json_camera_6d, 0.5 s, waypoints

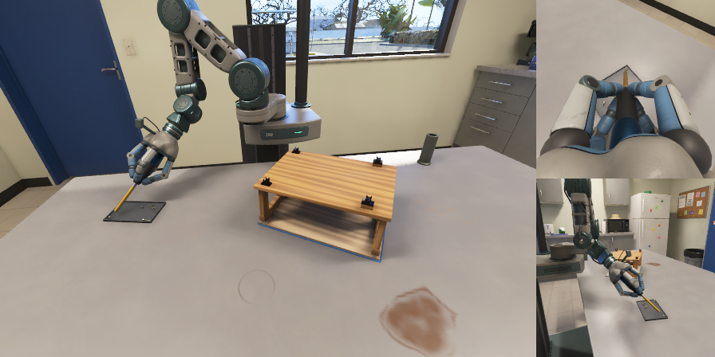R -392 -4 742, -51 84 -18, -21 8 98, 18, tips 0 -18 155, 19 0 155, 0 18 155, -19 0 155. Base. Camera 448, -4 -86 -51
{"arm": {"position": [-0.392, -0.004, 0.742], "rotation": [-0.837, -0.531, -0.133, -0.206, 0.079, 0.975], "gripper": 0.018, "thumb": [0.000, -0.018, 0.155], "index": [0.019, 0.000, 0.155], "middle": [0.000, 0.018, 0.155], "ring": [-0.019, 0.000, 0.155]}, "base": [0.000, 0.000, 0.000]}

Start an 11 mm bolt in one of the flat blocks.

{"arm": {"position": [-0.382, 0.009, 0.764], "rotation": [-0.756, -0.648, -0.097, -0.284, 0.191, 0.939], "gripper": 0.002, "thumb": [0.000, 0.001, 0.144], "index": [-0.014, 0.000, 0.133], "middle": [0.000, -0.014, 0.132], "ring": [0.016, 0.000, 0.129]}, "base": [0.000, 0.000, 0.000]}
